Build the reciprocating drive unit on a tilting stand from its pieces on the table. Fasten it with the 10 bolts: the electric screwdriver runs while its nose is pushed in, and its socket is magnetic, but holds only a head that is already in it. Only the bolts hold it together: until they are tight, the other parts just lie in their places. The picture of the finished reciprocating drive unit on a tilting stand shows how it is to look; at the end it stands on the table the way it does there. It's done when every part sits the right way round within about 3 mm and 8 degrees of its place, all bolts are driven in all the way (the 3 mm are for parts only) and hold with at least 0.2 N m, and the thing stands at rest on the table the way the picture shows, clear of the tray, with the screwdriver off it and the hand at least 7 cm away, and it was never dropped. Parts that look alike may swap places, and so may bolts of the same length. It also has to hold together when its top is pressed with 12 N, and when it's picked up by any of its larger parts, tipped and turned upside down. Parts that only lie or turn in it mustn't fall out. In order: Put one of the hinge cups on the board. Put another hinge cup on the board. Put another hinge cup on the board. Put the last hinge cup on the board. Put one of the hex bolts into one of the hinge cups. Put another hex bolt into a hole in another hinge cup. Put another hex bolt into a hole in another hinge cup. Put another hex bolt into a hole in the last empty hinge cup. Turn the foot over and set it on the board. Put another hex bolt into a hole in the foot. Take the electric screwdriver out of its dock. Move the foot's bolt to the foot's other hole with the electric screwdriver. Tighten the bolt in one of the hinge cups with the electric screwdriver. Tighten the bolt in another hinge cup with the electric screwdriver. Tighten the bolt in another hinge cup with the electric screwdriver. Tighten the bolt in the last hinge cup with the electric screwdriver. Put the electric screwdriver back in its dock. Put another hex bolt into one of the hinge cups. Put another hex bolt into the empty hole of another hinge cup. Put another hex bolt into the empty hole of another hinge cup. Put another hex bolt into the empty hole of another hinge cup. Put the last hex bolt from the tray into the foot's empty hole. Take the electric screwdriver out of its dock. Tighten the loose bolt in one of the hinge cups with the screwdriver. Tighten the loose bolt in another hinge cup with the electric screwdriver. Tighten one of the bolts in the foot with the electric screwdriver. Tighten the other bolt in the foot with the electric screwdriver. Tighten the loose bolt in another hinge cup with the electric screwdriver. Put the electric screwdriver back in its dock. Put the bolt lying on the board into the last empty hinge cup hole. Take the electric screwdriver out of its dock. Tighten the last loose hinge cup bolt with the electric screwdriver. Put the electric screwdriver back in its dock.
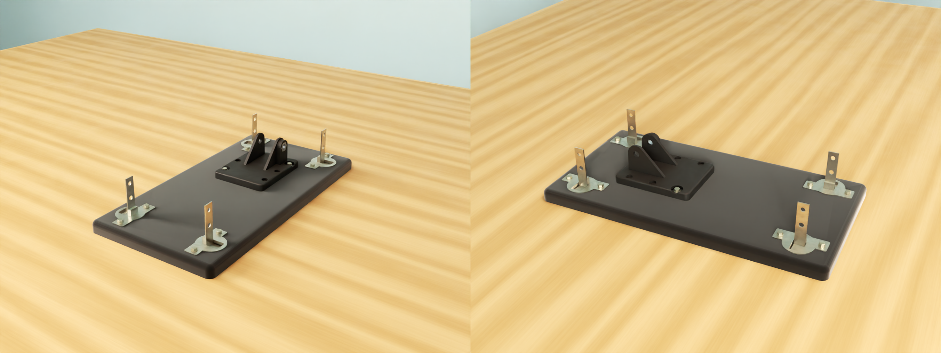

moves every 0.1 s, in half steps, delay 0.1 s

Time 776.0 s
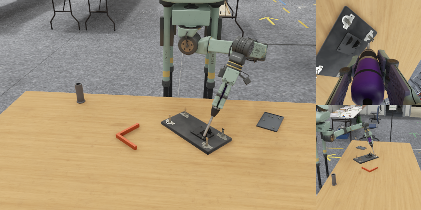C531 R564648511465590473482465408035e627625601

R505478505521500474500
R504486509524500471500
R504488509524500469500
R504490507524500471500
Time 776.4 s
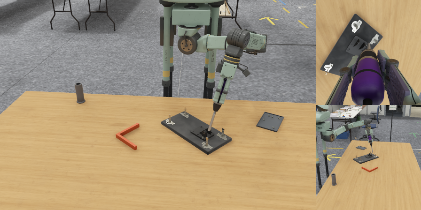C531 R565645512484598488477484404035e621612593

R504488507521500472500e460448463
R504488507517500480500
R504486507510500486500
R504484507504500493500
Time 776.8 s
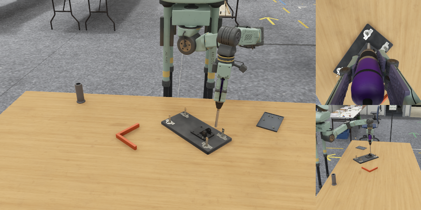C531 R566643514498600499476499403035e614604587

R502488507
R503498505
R503510503
R502526500
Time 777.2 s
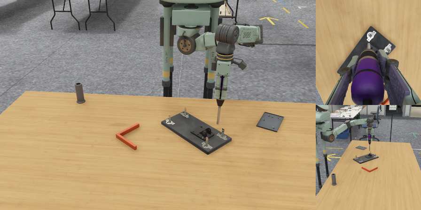C531 R567642515500600500476500403035e615604588

R500536498e506514501
R500536498502500500500
R502524500
R500512500
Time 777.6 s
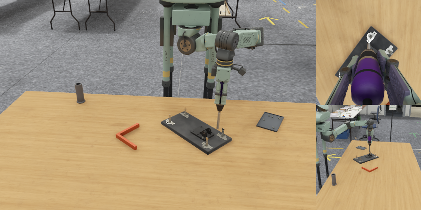C531 R567650514500600501476501403035e616607588

hold
hold
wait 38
R504500499
R511504499
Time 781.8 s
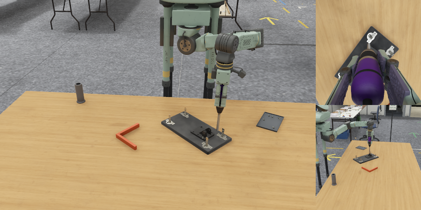C531 R567650514500600501476501403035e616608588

R511508499
R506510499
R502508500
R502506500
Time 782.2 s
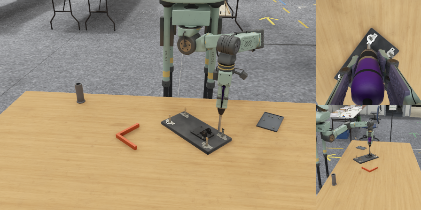C531 R569653514500600501476501403035e617609588

R502504500
R501502502
hold
R500498500
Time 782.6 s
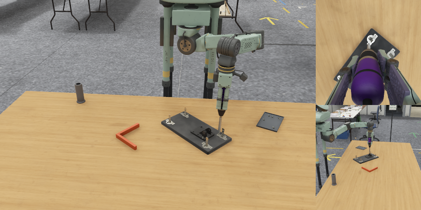C531 R569654514500600501476501403035e617610589

hold
R500498500
hold
hold
hold
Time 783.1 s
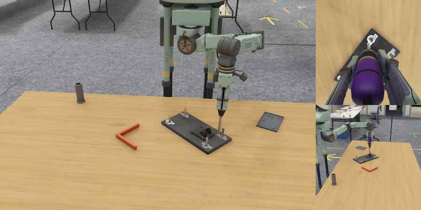C531 R569654514500600501476501403035e617610588

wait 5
R498498500
hold
R500500498
R502502499
R500504500
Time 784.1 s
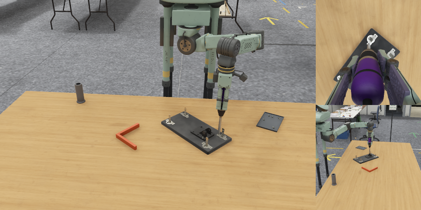C531 R569654514500600501476501403035e617610588

R498506500
R498510501
hold
R500510502e503500505
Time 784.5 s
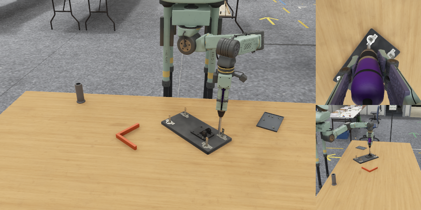C531 R569655514501600501476501403035e617611588

hold
hold
R500506500
hold
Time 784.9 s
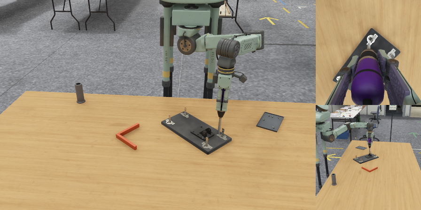C531 R569656514500600501476501403035e617610589

hold
hold
R500504500
R500500500
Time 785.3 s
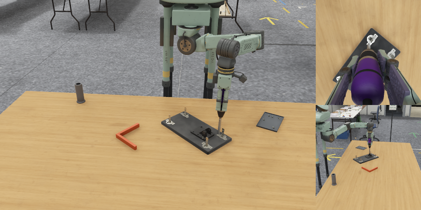C531 R569655514500600501476501403035e617610589

R500498500
R500498500
hold
hold
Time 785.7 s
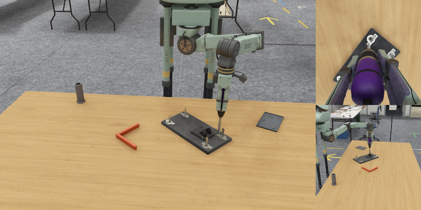C531 R569655514500600501476501403035e617610588

hold
hold
hold
hold
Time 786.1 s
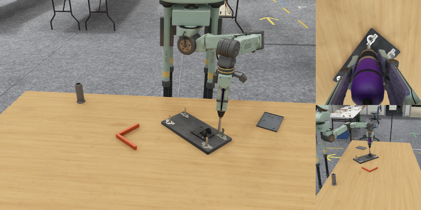C531 R569655514500600501476501403035e617610588

hold
hold
hold
hold
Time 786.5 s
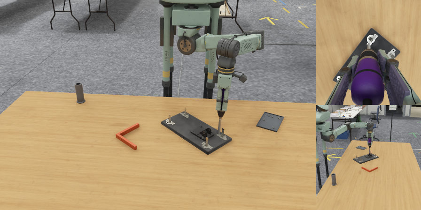C531 R569655514500600501476501403035e617610588

hold
hold
R501504502
R501508502
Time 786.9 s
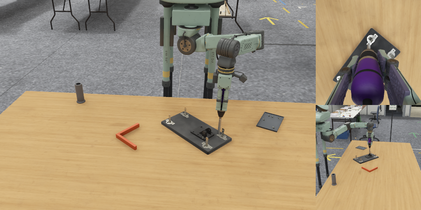C531 R569655514500600501476501403035e617610589

R502510500
R500512500
R500510500
hold
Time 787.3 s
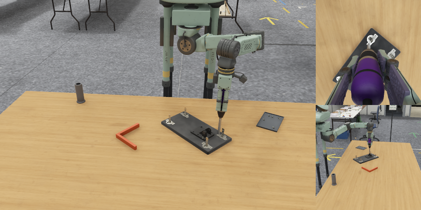C531 R569656514500600500476500403035e617611589

R502508500
hold
R500508500
hold
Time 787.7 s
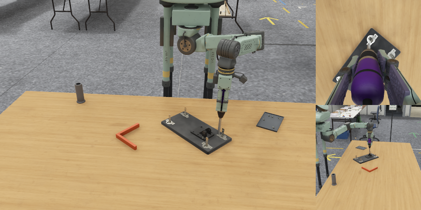C531 R569656514500600500476500403035e617611589

hold
R500508500
R500510500
hold
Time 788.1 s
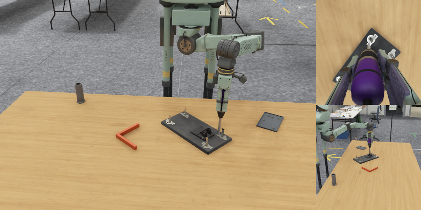C531 R569656514500600500476500403035e617611589

hold
hold
hold
hold
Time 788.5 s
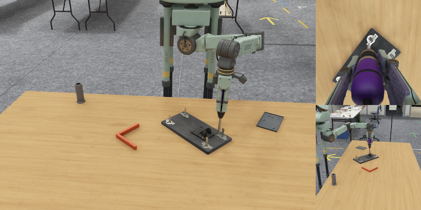C531 R569656514500600501476500403035e617611589

R500510500
hold
hold
hold
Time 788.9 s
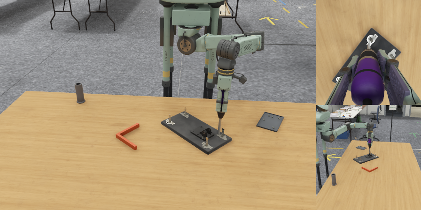C531 R569657514500600501476501403035e617611588

hold
hold
R500510500
hold
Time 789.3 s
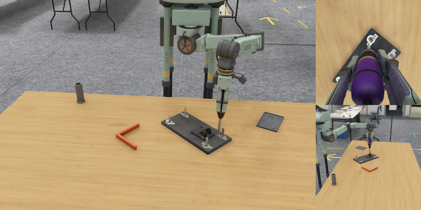C531 R569657514500600501476501403035e617611588

hold
hold
hold
hold
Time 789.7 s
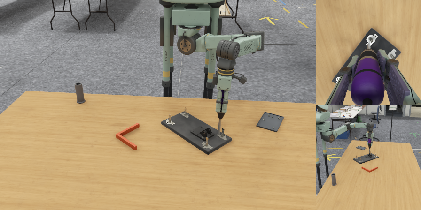C531 R569657514500600501476501403035e617611588

hold
hold
hold
R500510498
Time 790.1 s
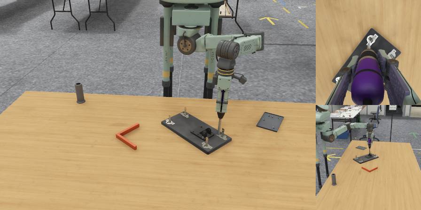C531 R569657514500600501477501403035e617611588

hold
R500510500
hold
hold
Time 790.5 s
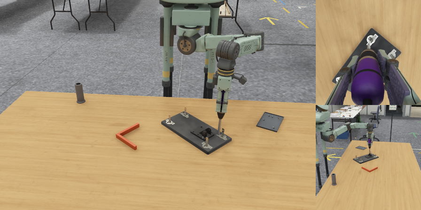C531 R569657514500600501476501403035e617612588

hold
hold
hold
hold
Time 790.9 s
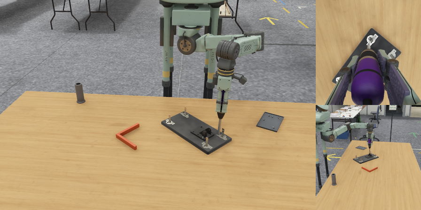C531 R569657514500600501476501403035e617612588

hold
hold
hold
hold
